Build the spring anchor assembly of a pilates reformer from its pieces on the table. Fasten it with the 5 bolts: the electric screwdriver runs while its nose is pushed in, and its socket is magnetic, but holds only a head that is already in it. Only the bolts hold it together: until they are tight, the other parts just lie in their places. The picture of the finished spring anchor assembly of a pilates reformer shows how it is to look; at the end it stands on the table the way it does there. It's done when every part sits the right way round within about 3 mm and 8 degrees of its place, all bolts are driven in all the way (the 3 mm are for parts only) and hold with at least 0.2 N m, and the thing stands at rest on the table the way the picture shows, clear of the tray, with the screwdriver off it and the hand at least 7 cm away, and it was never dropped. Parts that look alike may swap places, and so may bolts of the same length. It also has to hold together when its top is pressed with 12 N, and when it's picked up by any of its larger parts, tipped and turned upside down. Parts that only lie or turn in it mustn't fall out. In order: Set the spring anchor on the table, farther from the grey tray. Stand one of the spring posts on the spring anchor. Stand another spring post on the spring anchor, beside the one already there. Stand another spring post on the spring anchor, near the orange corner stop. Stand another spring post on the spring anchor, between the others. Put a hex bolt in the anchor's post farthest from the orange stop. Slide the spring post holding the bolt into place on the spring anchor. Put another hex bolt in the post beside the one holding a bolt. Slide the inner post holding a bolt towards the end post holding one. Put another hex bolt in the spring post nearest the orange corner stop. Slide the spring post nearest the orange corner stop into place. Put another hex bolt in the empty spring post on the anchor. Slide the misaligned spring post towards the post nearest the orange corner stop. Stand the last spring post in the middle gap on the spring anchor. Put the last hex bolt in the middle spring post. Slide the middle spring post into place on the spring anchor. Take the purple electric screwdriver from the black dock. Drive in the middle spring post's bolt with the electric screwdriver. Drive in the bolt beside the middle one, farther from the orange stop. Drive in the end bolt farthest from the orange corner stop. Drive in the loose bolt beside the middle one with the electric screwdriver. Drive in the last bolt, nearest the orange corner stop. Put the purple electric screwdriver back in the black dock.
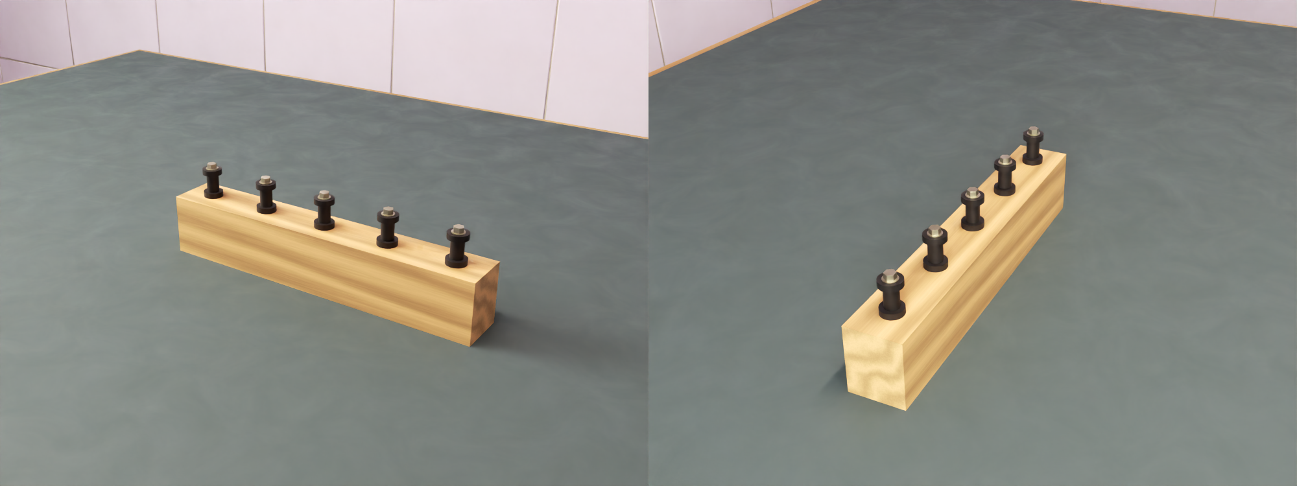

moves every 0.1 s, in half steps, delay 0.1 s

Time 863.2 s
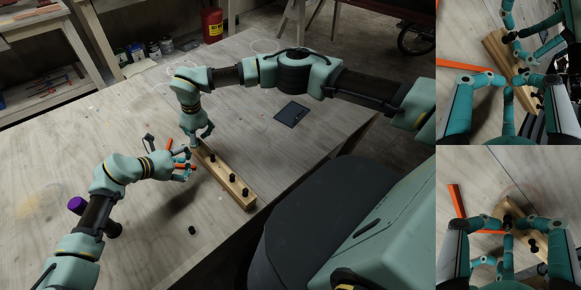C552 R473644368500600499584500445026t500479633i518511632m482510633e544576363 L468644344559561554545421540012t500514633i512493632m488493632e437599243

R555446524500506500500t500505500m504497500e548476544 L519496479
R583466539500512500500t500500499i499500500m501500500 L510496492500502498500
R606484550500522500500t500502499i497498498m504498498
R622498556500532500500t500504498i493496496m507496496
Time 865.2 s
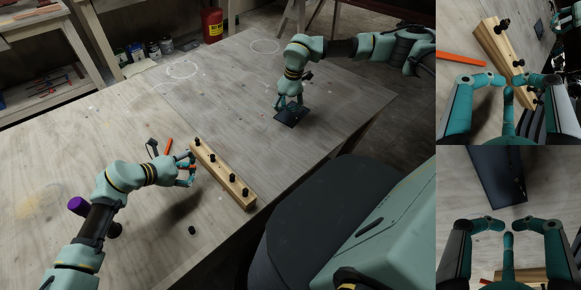C552 R560647407499600500497500400014t500485632i513508633m487508633e626579385 L471643340561559553544419539012t500514633i512493632m488493632e437600238

R530546511
R514530502
R506516498
hold
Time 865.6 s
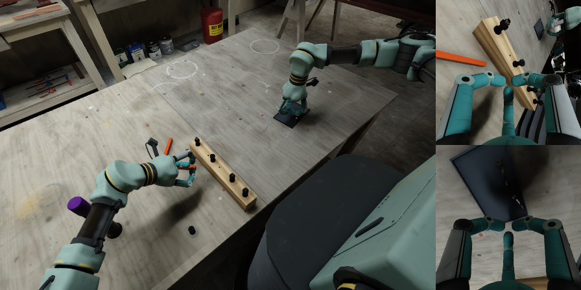C552 R563653409499600499492499400014t500485632i513508633m487508633e629581384 L471643340561559553544419539012t500514633i512493632m488493632e437600238

R502500498
hold
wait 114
R506502500502506500500
R514508502502512500500
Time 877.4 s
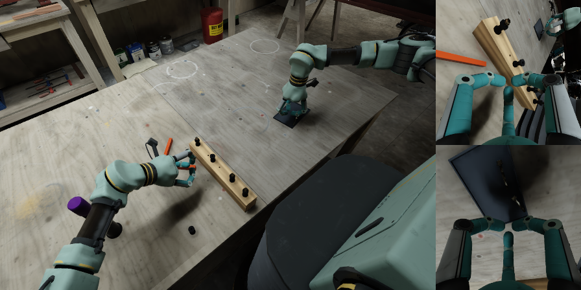C552 R563654409499600500492500400014t500485632i513508633m487508633e629582384 L471643340561559553544419539012t500514633i512493632m488493632e437600238

R528518505502528500500
R542528507500542500500
R548534506500548500500
R546538504500548500500
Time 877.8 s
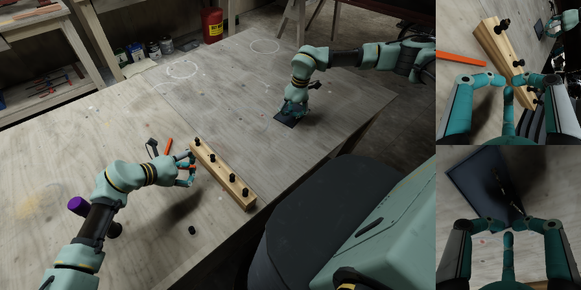C552 R566656410500600500481500402014t500485632i513508633m487508633e631583383 L471643340561559553544419539012t500514633i512493632m488493632e437600238

R534534503500536500500
R520530499
R508522500500504500500
R498514502502490500500
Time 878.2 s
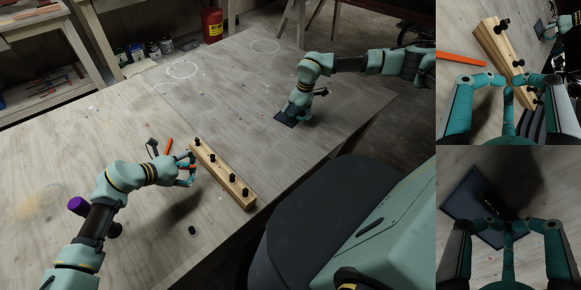C552 R572662410500600500461500408014t500485632i513508633m487508633e635586382 L471643340561559553544419539012t500514633i512493632m488493632e437600238

R492508504502482500500
R490504506500476500500
R490504506500478500500
R492506504500482500500
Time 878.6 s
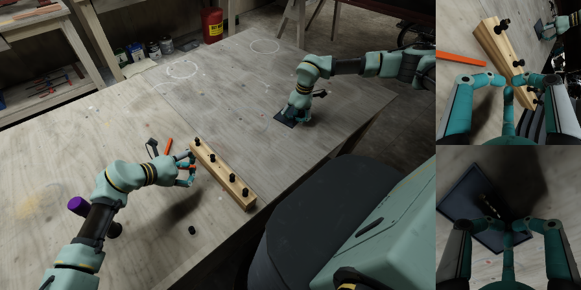C552 R572664411500600501466500406014t500485632i513508633m487508633e634587382 L471643340561559553544419539012t500514633i512493632m488493632e437600238

R496506502
R500506500
hold
hold
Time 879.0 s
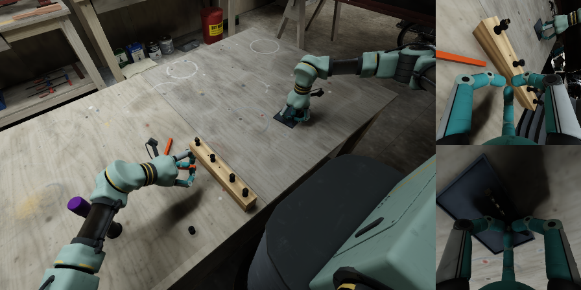C552 R571666412500600500474500403014t500485632i512508632m487508633e632588382 L471643340561559553544419539012t500514633i512493632m488493632e437600238

Ri501500501
hold
hold
Ri502500501
hold
hold
Ri502500502
Rm499500500
hold
hold
hold
Ri503500502
hold
Ri503500503
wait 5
R502504498
R502506498
hold
hold
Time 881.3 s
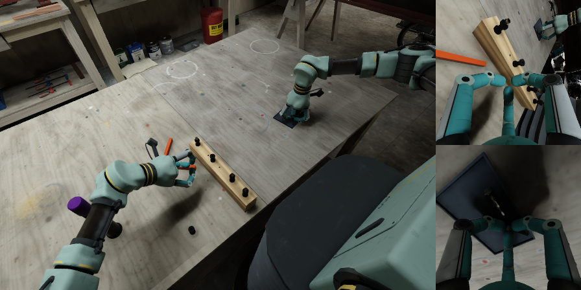C552 R571665412500600500474500403014t500485633i513507633m487508632e632588382 L471643340561559554544419539012t500514633i512493632m488493632e437600238

Ri503501502
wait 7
Ri503502502
hold
hold
R504504498
hold
hold
Ri502501503
hold
Rt500504500i498499502m503498500
Rt500505500i496498500m504498500
Rt500505500i496498500m504498500
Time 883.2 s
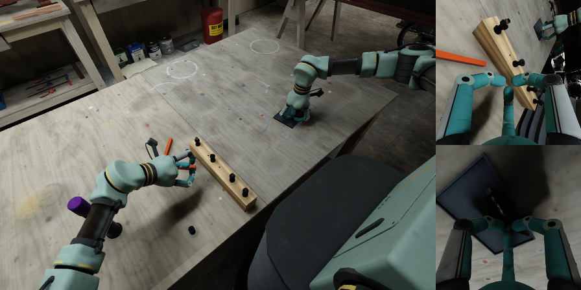C552 R571666412500600500474500403013t500486633i512507633m487507632e632588382 L471643340561559554544419539012t500514633i512493632m488493632e437600238

Rt500504500i496497500m504498500
R502500498t500500499i499499499m502499499
R502502498t500502497i496497496m504497496
R502504498t500505496i493496494m507496494
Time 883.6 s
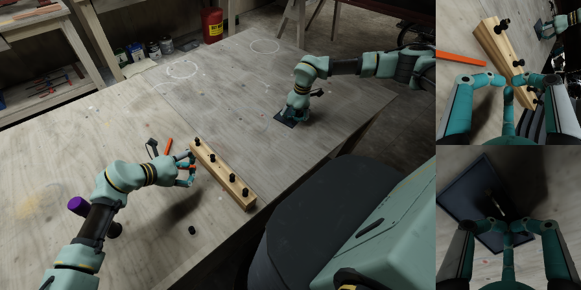C552 R571666412500600500474500403007t500489633i510506633m490506633e632588382 L471643340561559554544419539012t500514633i512493632m488493632e437600238

R502504498
R502504498m506496496
hold
R502506498
